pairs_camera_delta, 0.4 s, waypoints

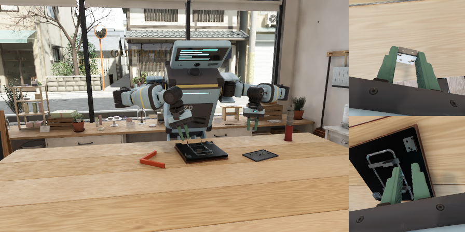R 50 99 1085, 27 92 27, -95 30 -7, 16. L 451 73 1342, -3 98 19, -99 -6 14, 29. Base. Camera 1201, -1 -98 -21

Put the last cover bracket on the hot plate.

R: position x=-8 y=-34 z=+17 rotation rx=+12.1 ry=+14.2 rz=-22.6 | L: position x=-36 y=-32 z=-26 rotation rx=+3.0 ry=-30.7 rz=+1.0 grip=-28 | base forward=+0 left=+0 turn_left=+0.0
